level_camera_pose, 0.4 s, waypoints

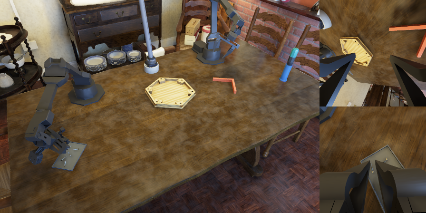R -419 796 671, 21 81 55, 79 19 -58, 10. L 352 666 1242, -48 85 -23, 86 39 -34, 66. Camera 1619, 0 66 75, 100 0 0
R395699418521581555579519442010 L588667561452585477586539466066

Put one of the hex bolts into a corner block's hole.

R393701420527572564591503459010 L588667560452585477585539466066
